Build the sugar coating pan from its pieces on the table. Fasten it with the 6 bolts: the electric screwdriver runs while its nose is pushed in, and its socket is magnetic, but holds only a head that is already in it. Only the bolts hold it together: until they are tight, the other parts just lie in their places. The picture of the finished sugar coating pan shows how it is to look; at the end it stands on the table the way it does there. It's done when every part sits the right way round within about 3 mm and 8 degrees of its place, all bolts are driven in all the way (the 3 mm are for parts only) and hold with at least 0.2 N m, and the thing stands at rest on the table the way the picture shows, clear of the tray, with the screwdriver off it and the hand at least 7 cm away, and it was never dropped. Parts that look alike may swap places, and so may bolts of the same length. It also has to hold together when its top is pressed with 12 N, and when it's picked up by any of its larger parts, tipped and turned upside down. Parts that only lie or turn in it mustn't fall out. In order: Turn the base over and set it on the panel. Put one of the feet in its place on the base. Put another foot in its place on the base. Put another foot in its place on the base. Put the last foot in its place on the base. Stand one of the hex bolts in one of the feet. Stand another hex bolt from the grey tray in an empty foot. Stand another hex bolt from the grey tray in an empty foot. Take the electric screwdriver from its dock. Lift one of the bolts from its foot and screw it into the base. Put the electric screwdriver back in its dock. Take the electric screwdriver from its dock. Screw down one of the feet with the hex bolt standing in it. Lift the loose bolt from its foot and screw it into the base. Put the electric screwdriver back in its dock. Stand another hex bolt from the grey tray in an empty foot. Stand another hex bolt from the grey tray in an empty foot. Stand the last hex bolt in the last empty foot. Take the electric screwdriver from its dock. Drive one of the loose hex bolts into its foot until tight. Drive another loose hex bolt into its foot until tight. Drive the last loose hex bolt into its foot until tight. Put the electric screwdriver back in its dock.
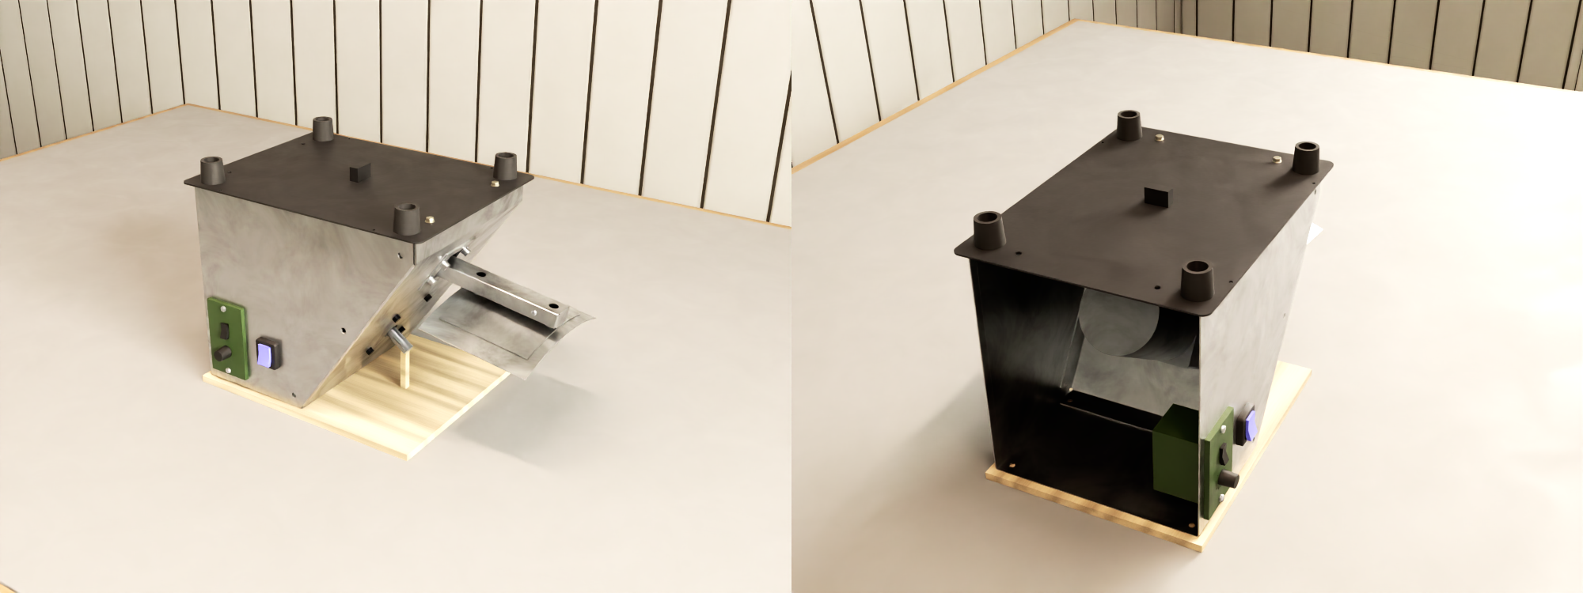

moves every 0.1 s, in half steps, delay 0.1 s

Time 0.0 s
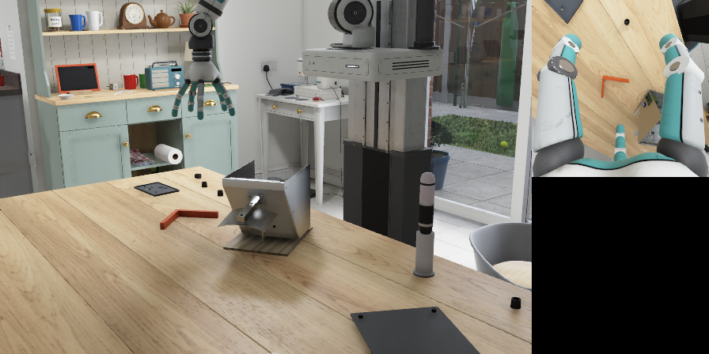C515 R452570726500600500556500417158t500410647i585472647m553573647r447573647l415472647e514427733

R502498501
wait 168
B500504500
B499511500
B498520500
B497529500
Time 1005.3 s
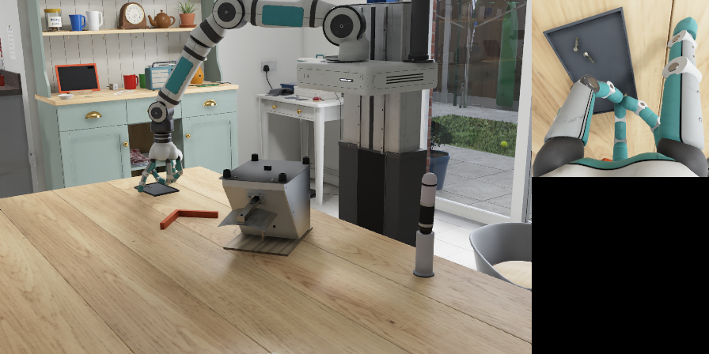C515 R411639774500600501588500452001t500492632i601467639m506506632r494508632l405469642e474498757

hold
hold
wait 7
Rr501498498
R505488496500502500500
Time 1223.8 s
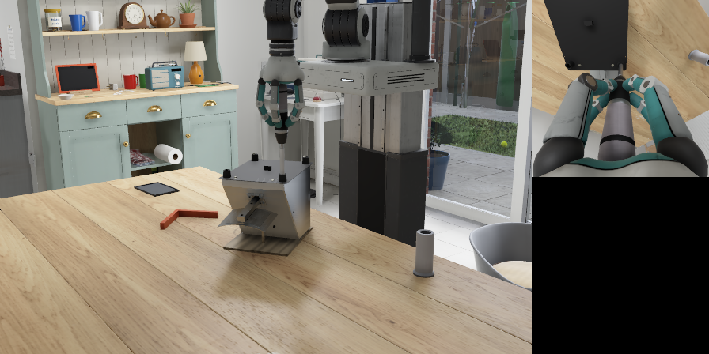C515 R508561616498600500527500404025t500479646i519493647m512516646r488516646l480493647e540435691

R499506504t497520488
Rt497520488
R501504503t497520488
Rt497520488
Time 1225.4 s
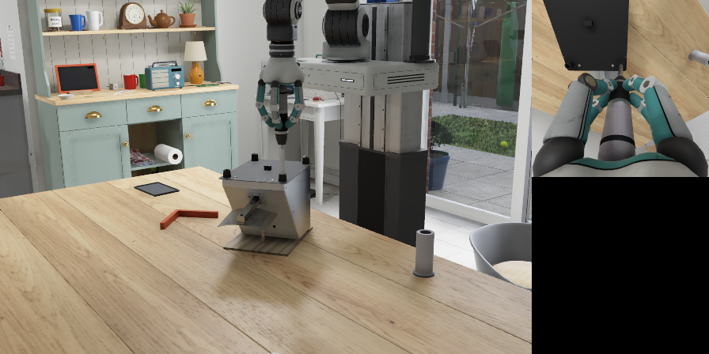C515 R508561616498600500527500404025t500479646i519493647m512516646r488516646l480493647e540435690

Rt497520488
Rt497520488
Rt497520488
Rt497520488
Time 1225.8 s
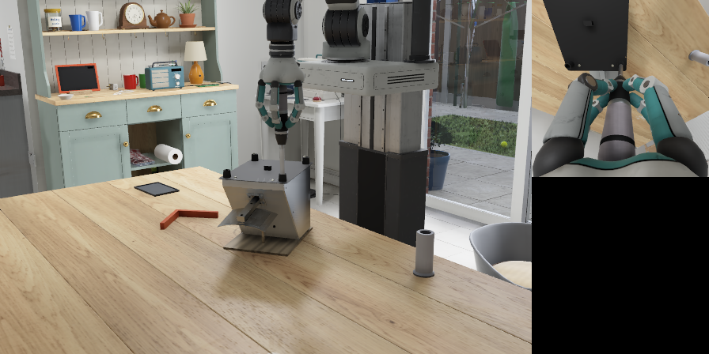C515 R508561617498600500527500404025t500479646i519493647m512516646r488516646l480493647e540435690

Rt497520488
R502504504t497520488
Rt497520488
R501506503t497520488
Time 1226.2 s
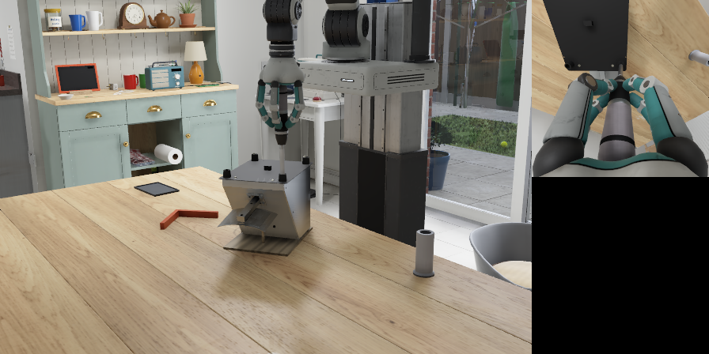C515 R508562617498600500527500404025t500479646i519493647m512516646r488516646l480493647e540435690

Rt497520488
Rt497520488
Rt497520488
R502506504t497520488
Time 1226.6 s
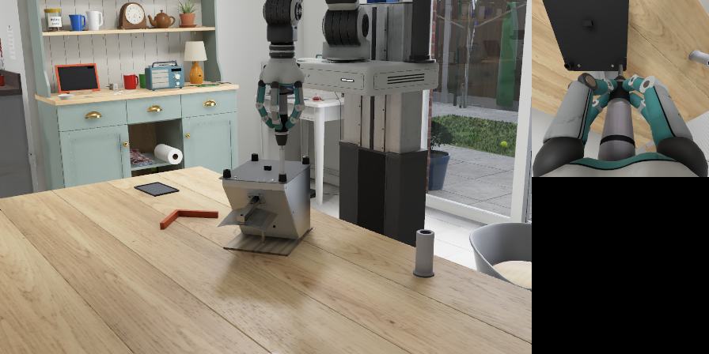C515 R508562616498600500527500404025t500479646i519493647m512516646r488516646l480493647e540435690

Rt497520488
Rt497520488
R499504504t497520488
Rt497520488
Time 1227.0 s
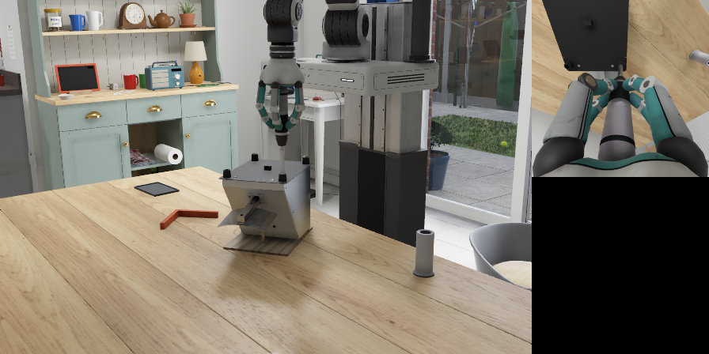C515 R508562616498600500527500404024t500479646i519493647m512516646r488516646l480493647e540435690

R501506503t497520488
Rt497520488
Rt497520488
Rt497520488
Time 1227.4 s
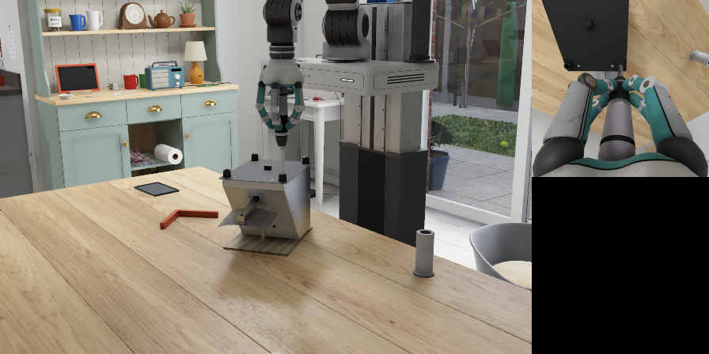C515 R508562616498600500527500404024t500479646i519493647m512516646r488516646l480493647e540435690

Rt497520488
R499506504t497520488
Rt497520488
Rt497520488
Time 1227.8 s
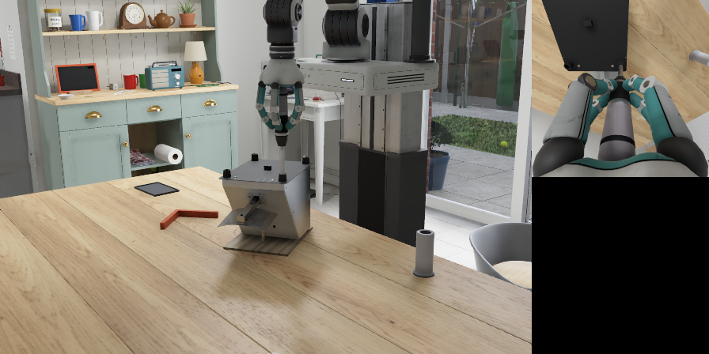C515 R508562616498600500527500404025t500479646i519493647m512516646r488516646l480493647e540435690

R502506504t498520488i474511483m483485487r510474483l533504477
Rt498520488i475513483m481487487l533501477
Rt498520488l529503481
Rt498520488i474511483m483485487r510475484
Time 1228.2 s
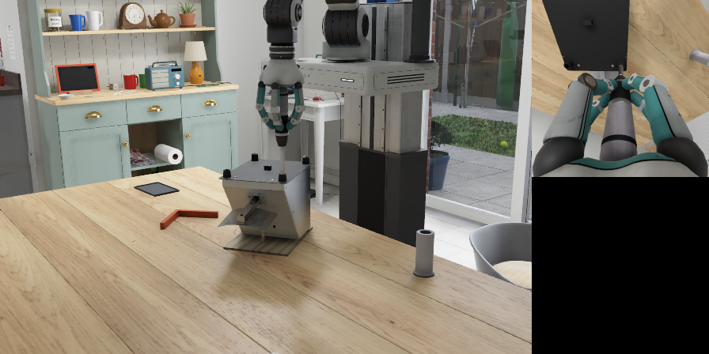C515 R508563616498600500528500404025t500479646i520492647m514515646r491517646l481494646e540435690

Rt498520488
Rt498520488
Rt498520488r511475483
Rt498520488
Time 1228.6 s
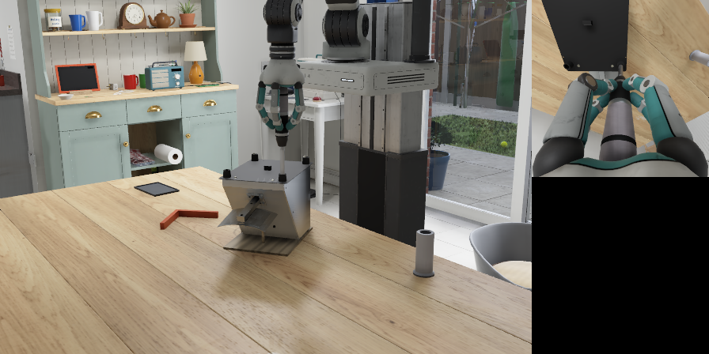C515 R508563616498600500527500404024t500479646i519492647m513515646r489516646l480493646e540435690

Rt498520488r510475483
Rt498520488
Rt498520488i474511483
Rt498520488r511475483
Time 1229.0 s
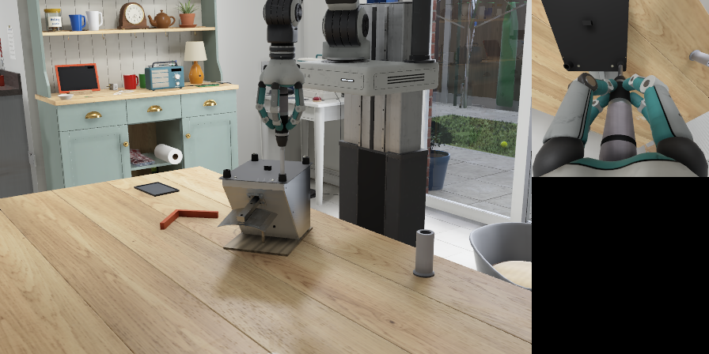C515 R508563616498600500527500404024t500479646i519493647m513515646r489516646l480493646e540435690

R499504504t498520488
Rt498520488
Rt498520488
Rt498520488r511475483
Rt498520488
Rt498520488l529506481
Rt498520488
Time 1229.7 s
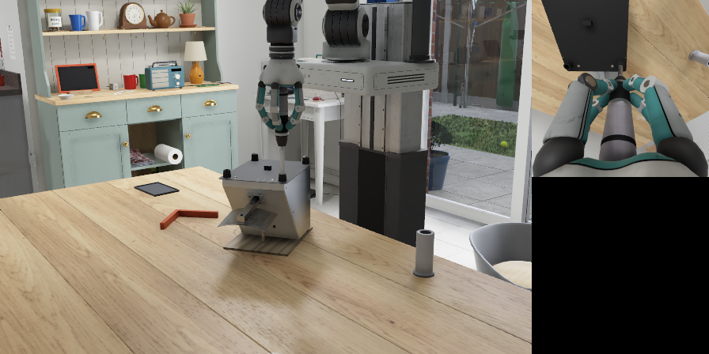C515 R508563616498600500527500404025t500479646i519493647m512516646r488516646l480493646e540435690

Rt498520488
Rt498520488
Rt498520488
R501506503t498520488
Rt498520488
Rt498520488
Rt498520488
Rt498520488
Rt498520488
Rt498520488
Rt498520488
Rt498520488
Rt498520488
R501498503t498520488
R501492503499502502500t498520488
R501492503t498520488
Rt498520488r511474483l529507482
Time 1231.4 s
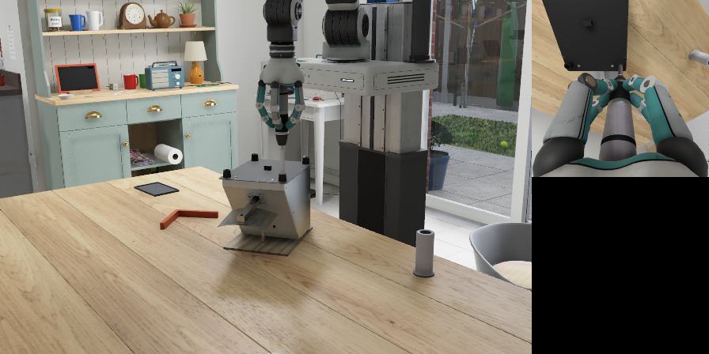C515 R508561616498600500527500404025t500479646i519493647m512516646r488516647l480493646e540435690

R501498503t498520488
Rt498520488
Rt498520488i474509484l529507481
Rt498520488
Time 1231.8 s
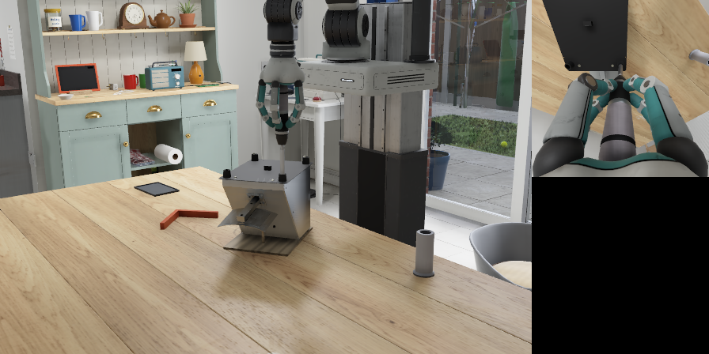C515 R508561616498600500527500404025t500479646i519494647m512516646r488516647l480493647e540435690

Rt498520488
Rt498520488
Rt498520488
Rt498520488l529508481
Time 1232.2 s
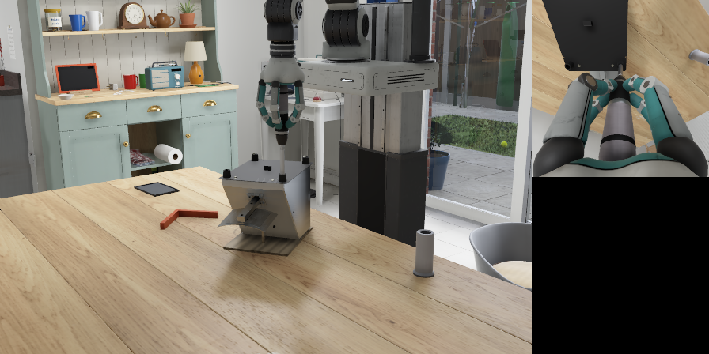C515 R508561616498600500527500404025t500479646i519494647m511516646r488516647l480493647e540435690

Rt498520488
Rt498520488m486483487
Rt498520488r512475482
Rt498520488
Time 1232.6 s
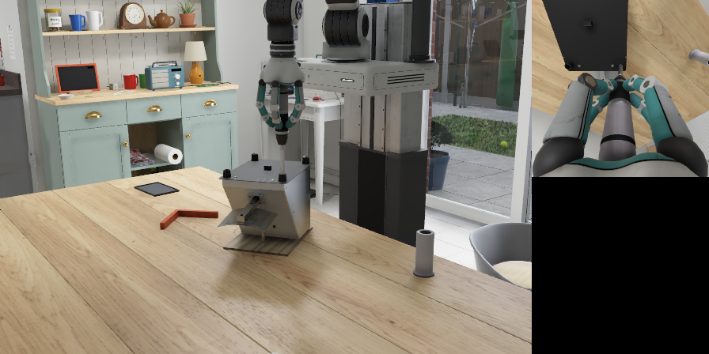C515 R508561616498600500527500404025t500479646i519494647m511516646r488516647l480493647e540435690

Rt498520488
Rt498520488i474508483
Rt498520488
Rt498520488r513475482
Rt498520488l529508481
Rt498520488
Rt498520488
Rt498520488
Rt498520488
Rt498520488m487483487
Rt498520488
Rt498520488l529509481
Rt498520488
Rt498520488
Rt498520488l529508481
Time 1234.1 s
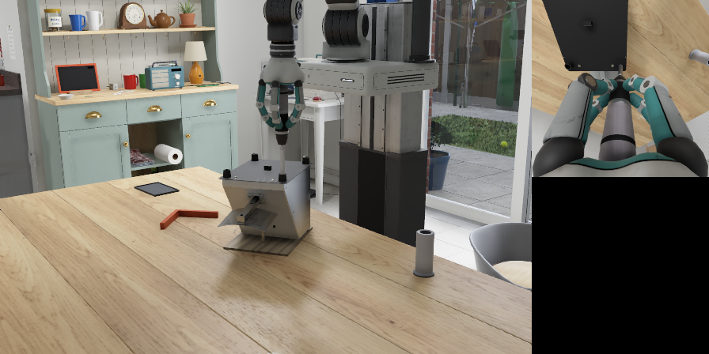C515 R508561616498600500526500404025t500479646i519494647m512516646r488516647l480493647e540435690

Rt498520488
Rt498520488
Rt498520488
Rt498520488
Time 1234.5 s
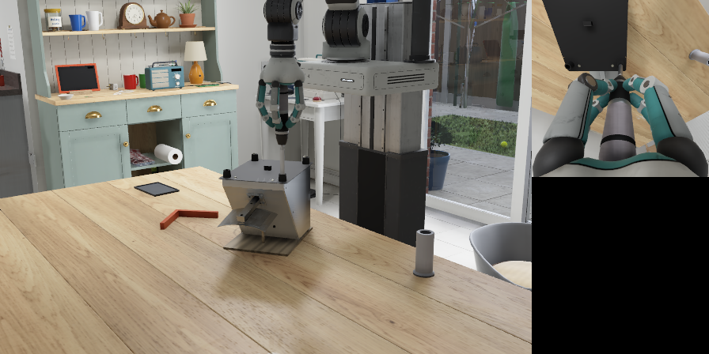C515 R508561616498600500526500404025t500479646i519493647m512516646r488516647l480493647e540435690

Rt498520488
Rt498520488
Rt498520488
Rt498520488
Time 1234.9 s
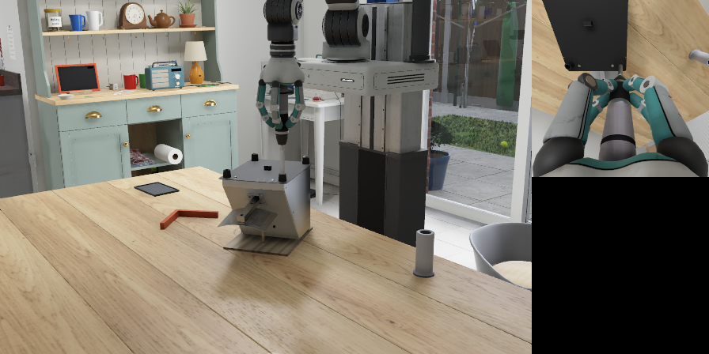C515 R508561616498600500526500404025t500479646i519493647m512516646r488516647l480493647e540435690

R501494503t498520488
R501486503t498520488
R501474503t498520488
R499460504t498520488
R503452509500498500500t498520488
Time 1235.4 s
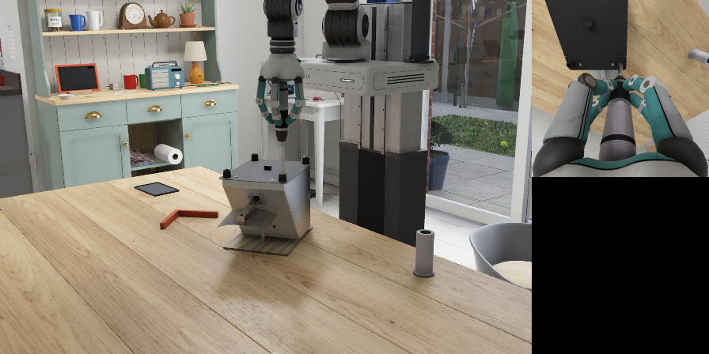C515 R508558616498600500526500404025t500479646i519494647m512516646r488516647l480493647e541434692

R508446517500494500500t498520488
R521456533502476501500t498520488
R535476558502452504500t498520488r514475482
R541492567504436505500t498520488
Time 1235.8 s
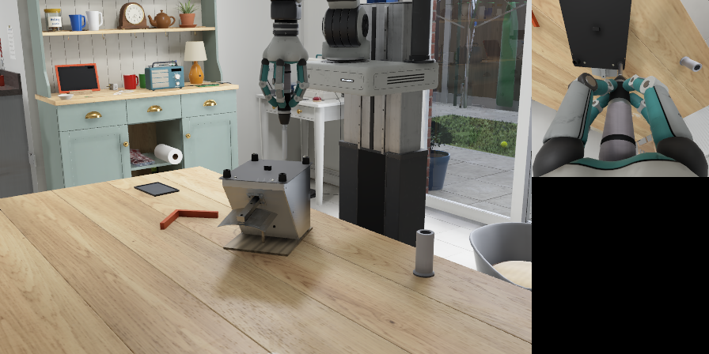C515 R511549621497600500539501408025t500479646i519494647m512516646r488516647l480493647e544430699

R539496563507432505500t498520488l529509481
R537498556508430506500t498520488
R536498554508430506500t498520488i474507483
R536498554508430503500t498520488
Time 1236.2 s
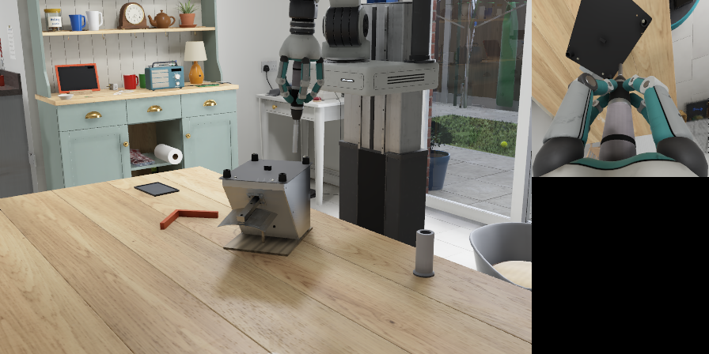C515 R520549636492600502583508445025t500479646i519494647m512516646r488516647l480493647e551424711

R535496555508432503500t498520488m487483488
R535496555509432504500t498520488l529508481
R535496555512430503500t498520488i474508483
R539500560511434502500t498520488
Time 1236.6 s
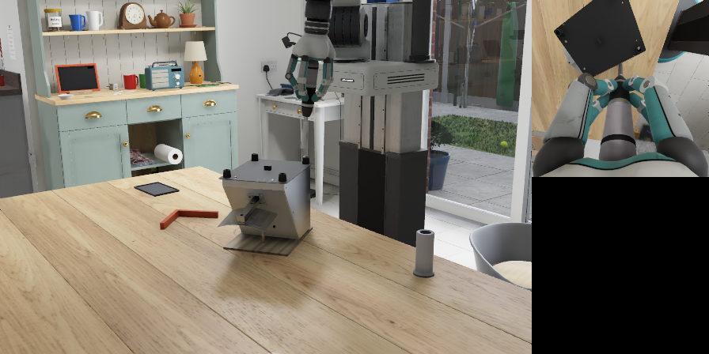C515 R527549646488599503598512488025t500479646i519493647m512516646r488516647l480493647e554422719

R543504568511438502500t498520488
R535514558509456501500t498520488
R519526532506480499500t498520488
R506526509t498520488
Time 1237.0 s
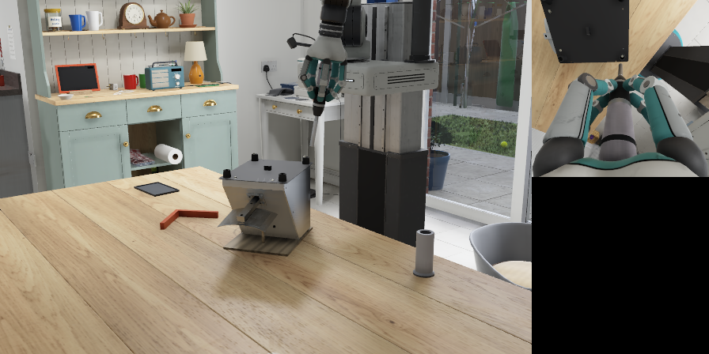C515 R535552658485599505595513527025t500479646i519494647m512516646r488516647l480493647e558421729

R501514503t498520488
R499504502t498520488
Rt498520488
Rt498520488
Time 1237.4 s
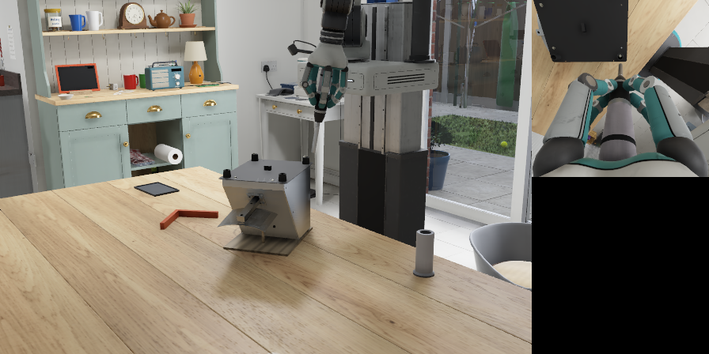C515 R535556658486599506595512527025t500479646i519494647m512516646r488516647l480493647e557421726

Rt498520488
Rt498520488
Rt498520488
Rt498520488
Rt498520488
Rt498520488
Rt498520488
Rt498520488r514476482
Rt498520488
Rt498520488
Rt498520488
Rt498520488
Rt498520488
Rt498520488r515475481
Rt498520488
Rt498520488
Rt498520488
Rt498520488
Rt498520488
Rt498520488
Rt498520488
Rt498520488
Rt498520488
Rt498520488
Rt498520488
Rt498520488
Rt498520488
Rt498520488
Rt498520488
Rt498520488
Rt498520488
Rt498520488
Rt498520488
Rt497520488
Rt497520488
Rt497520488
Rt497520488
Rt497520488
Rt497520488
Rt497520488
Rt497520488
R491500506t497520488
R478502511499498502500t497520488
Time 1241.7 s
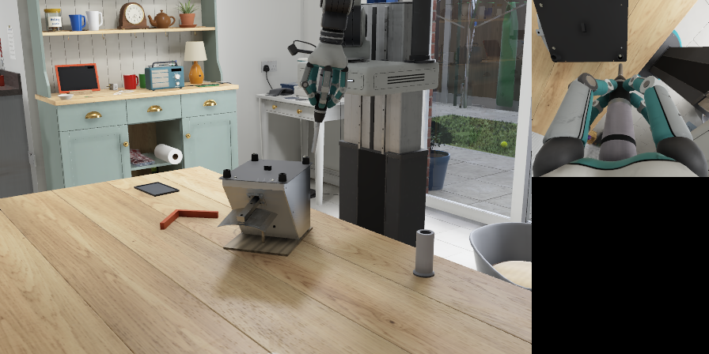C515 R534556658486599505595512527025t500479646i519493647m512516646r488516647l480493647e557421726

R474504514t497520488
R479506510t497520488
R487504505t497520488
R495500504t497520488
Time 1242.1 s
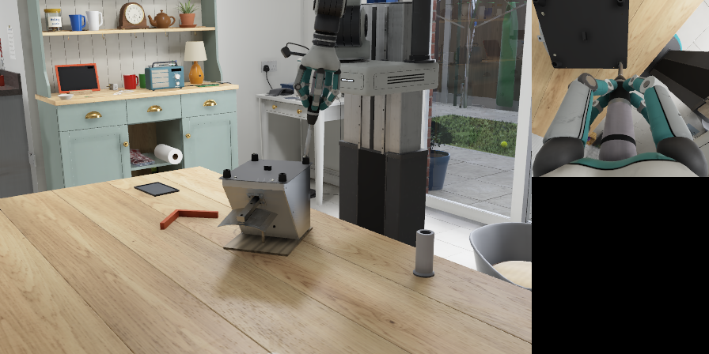C515 R530557660485599505595513528025t500479646i519493647m512516646r488516647l480493647e557421725

Rt497520488
Rt497520488
Rt497520488
Rt497520488
Rt497520488
Rt497520488
Rt497520488
Rt497520488
R499500502t497520488
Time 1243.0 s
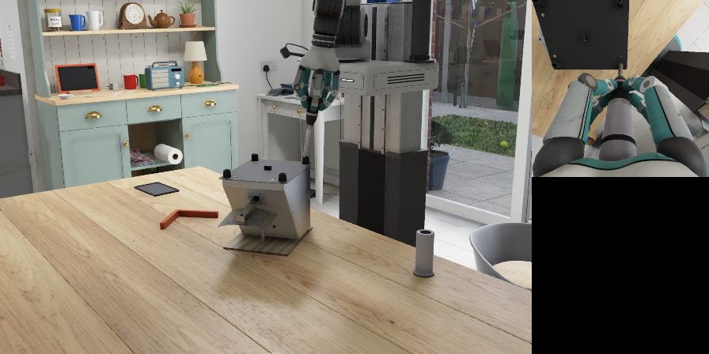C515 R530557660485599505595513528025t500479646i519493647m512516646r488516647l480493647e557421725

R499502502t497520488
Rt497520488
R501500503t497520488
Rt497520488
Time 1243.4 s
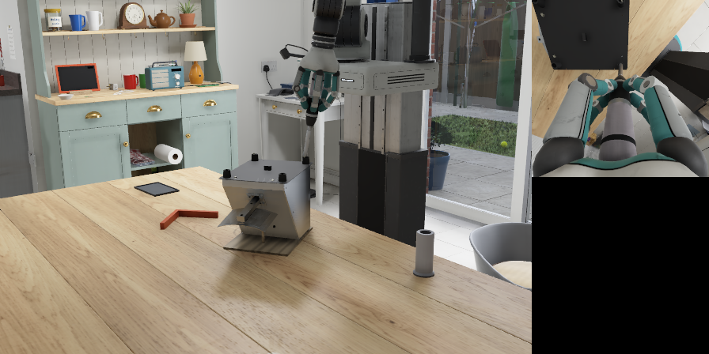C515 R530558660485599505595513528025t500479646i519493647m512516646r488516647l480493647e556421724

Rt497520488
R501500503t497520488
Rt497520488
Rt497519489
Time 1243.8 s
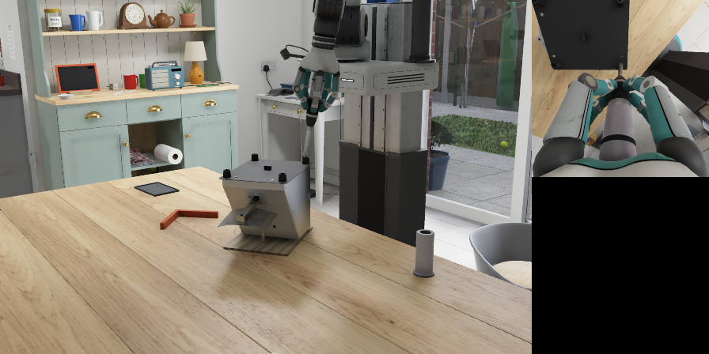C515 R530558660485599505595513528025t500479646i519493647m512516646r488516647l480493647e556421724

R498500503t497519488l529507481
Rt497520488
Rt497520488
Rt497520488
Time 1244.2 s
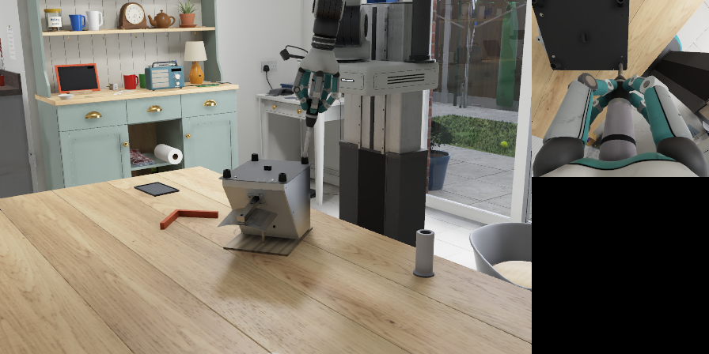C515 R530559660485599505595513528025t500479646i519493647m512516646r488516647l480493647e556421724

Rt497519488
Rt497520488l529508481
Rt497520488
R501498503t497519488
Rt497519488
R501498503t497519489
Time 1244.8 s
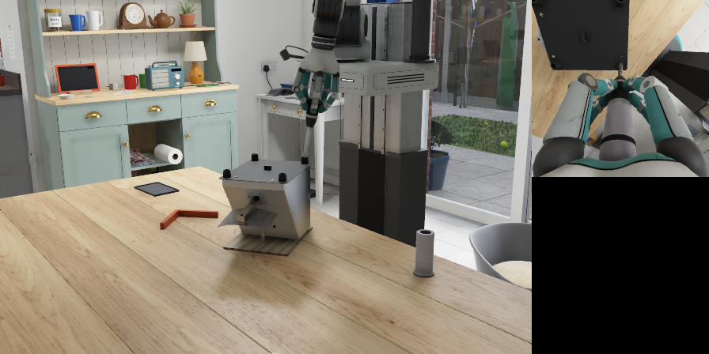C515 R530559660485599505595513528025t500479646i519493647m512516646r488516647l480493647e556421724

R501500503t497519489
Rt497519488
Rt497519488
R499500502t497519488r515475480
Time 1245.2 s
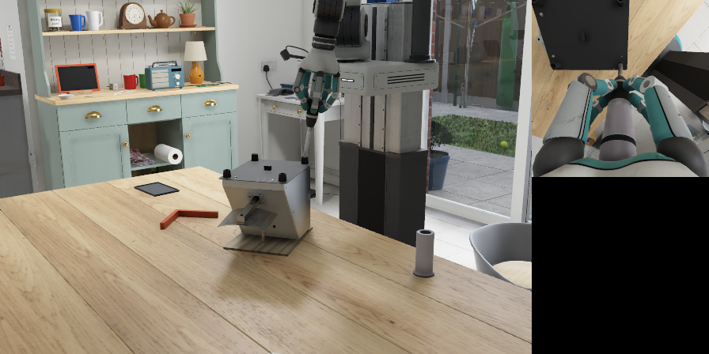C515 R530559660485599505595513528025t500479645i519493647m512516646r488516647l480493647e556421724

Rt497519489
Rt497519489r515475481
Rt497519489
Rt497519489
Rt497519489
R498500503498500499500t497519489
R491496506497500493500t497519489
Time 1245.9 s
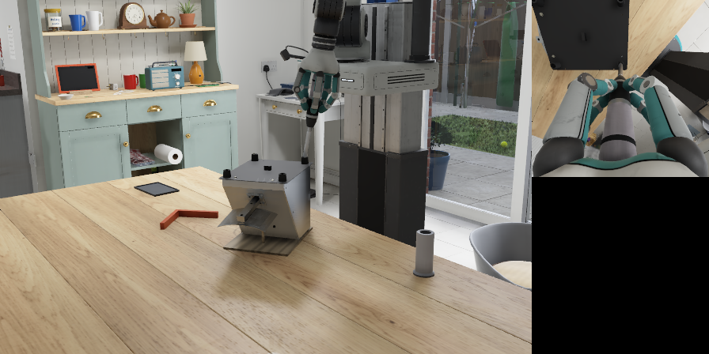C515 R530559660485599505595513528025t500479645i519493647m512516646r488516647l480493647e556421723

R483490510495500487500t497519489
R479486510491500482500t497519489
R479484510491500482500t497519489
R482490509493500488500t497519489
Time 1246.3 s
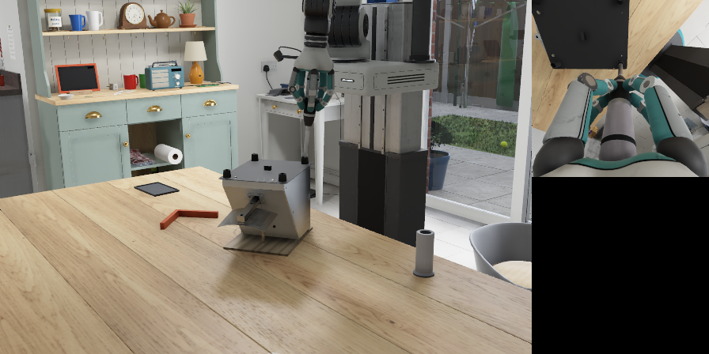C515 R527558661493600501596506527025t500479645i519493647m512516646r488516647l480493647e556421726

R488498507497500493500t497519489
R495500504t497519489
Rt497519489
Rt497519489
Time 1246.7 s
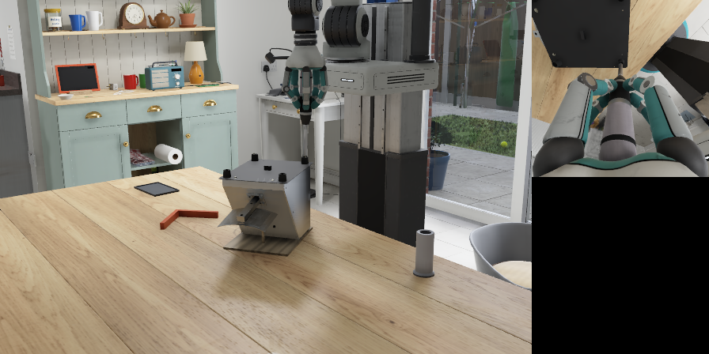C515 R525557662500600498596500527025t500479645i519493647m512516646r488516647l480493647e555421727

Rt497519489
Rt497519489
Rt497519489
R501496503498500499500t497519489
Rt497519489
Rt497519489
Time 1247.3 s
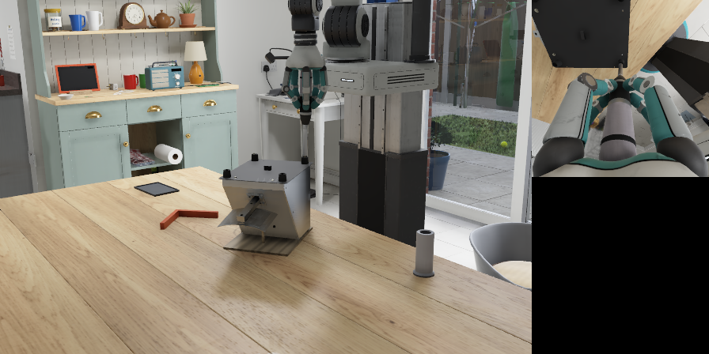C515 R525557662500600498596500527025t500479645i519493647m512516646r488516647l480493647e555421727

Rt497519489
Rt497519489
R502496504t497519489
Rt497519489
Rt497519489
Rt497519489
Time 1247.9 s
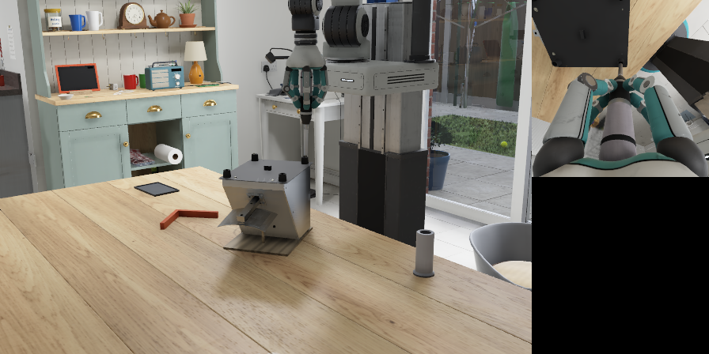C515 R525557662500600498596500527025t500479645i519493647m512516646r488516647l480493647e556421728

Rt497519489
Rt497519489
Rt497519489
Rt497519489
Rt497519489
Rt497519489
R499498502t497519489
R499500502t497519490
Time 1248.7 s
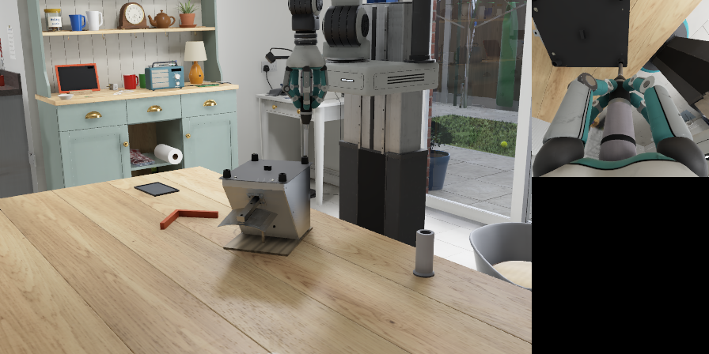C515 R525557662500600498596500527025t500479645i519493647m512516646r488516647l480493647e556421728

Rt497519490
R501500503t497519489
Rt497519489
R501500503t497519489
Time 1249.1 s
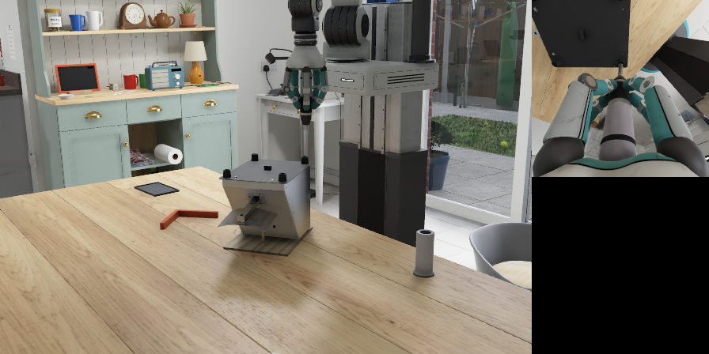C515 R525558662500600498596500527025t500479646i519493647m512516646r488516647l480493647e555421727

Rt497519489
Rt497519489
Rt497519489
Rt497519489
Rt497519489
Rt497519489
Rt497519489
Rt497519489
Rt497519489
Rt497519489
Rt497519489
Rt497519489
Rt497519489
Rt497519489
Rt497519489
R499494504t497519489
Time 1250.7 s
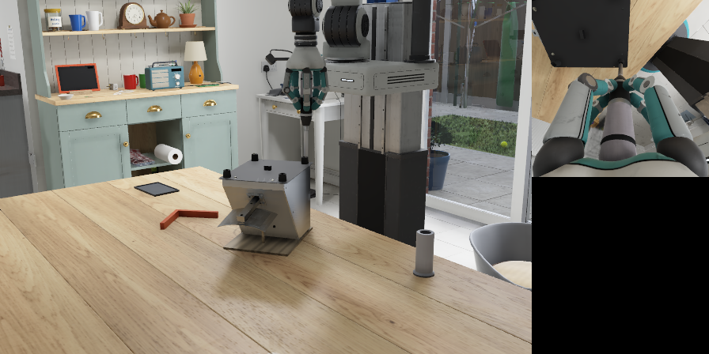C515 R525558662500600498596500527025t500479646i519493647m512516646r488516647l480493647e555421727

R499482504t497519489
R501470503t497519489
R504476501t497519489
R511490498t497519489
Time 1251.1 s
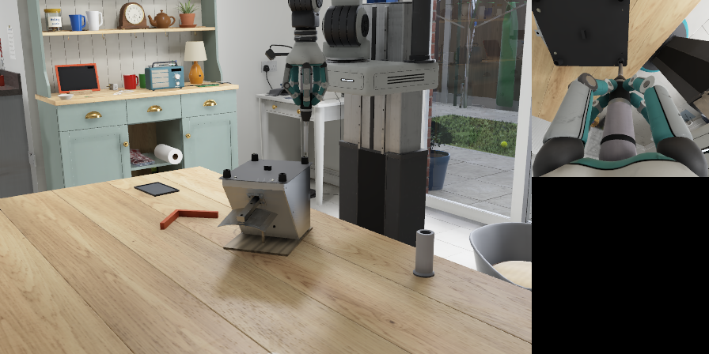C515 R525554662500600498596500527025t500479646i519493647m512516646r488516647l480493647e557421730

R515498496t497519489
R515498496t497519489
R510498500t497519489
Rt497519489
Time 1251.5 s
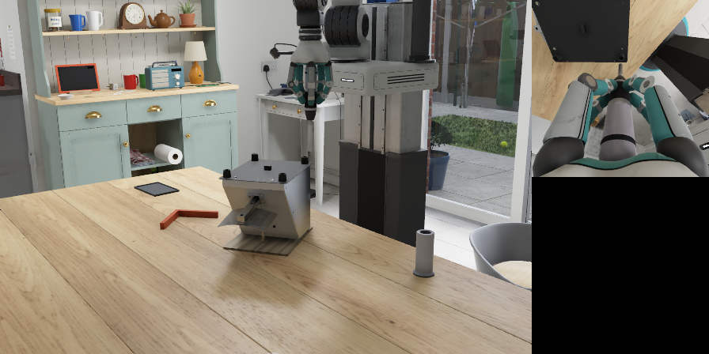C515 R528554661500600498596500527025t500479646i519493647m512516646r488516647l480493647e557421730

Rt497519489
R499496502t497519489
Rt497519489
Rt497519489
Rt497519489
Rt497519489
Rt497519489
Rt497519489
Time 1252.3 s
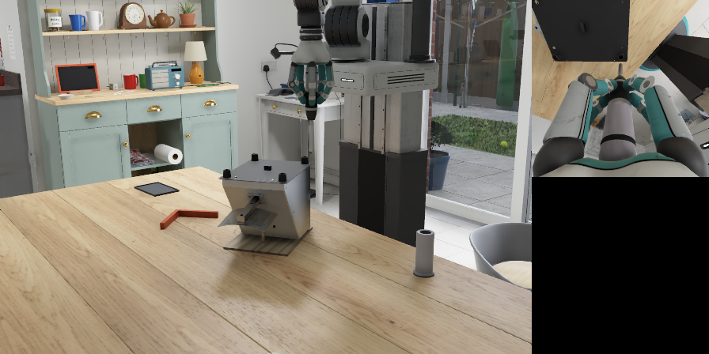C515 R529554661500600498596500527025t500479646i519493647m512516646r488516647l480493647e557421730

Rt497519489
Rt497519489
Rt497519489
Rt497519489
Rt497519489
Rt497519489
Rt497519489
Rt497519489
